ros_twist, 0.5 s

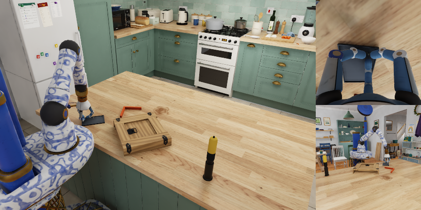R 405 297 14, 0 10 -100, 88 48 5, 14, tips 0 -15 132, 12 7 133, -13 7 133. Base. Camera -385 -884 868, 71 51 -49, 58 -81 0

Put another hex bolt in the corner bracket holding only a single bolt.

twist: {linear: {x: -0.001, y: 0.000, z: -0.012}, angular: {x: 0.00, y: 0.00, z: 0.00}}
gripper: {position: 0.014}
thumb: {thumb_x: 0.000, thumb_y: 0.000, thumb_z: 0.000}
index: {index_x: 0.000, index_y: 0.000, index_z: 0.000}
middle: {middle_x: 0.000, middle_y: 0.000, middle_z: 0.000}
cmd_vel: {linear: {x: 0.000, y: 0.000}, angular: {z: 0.000}}
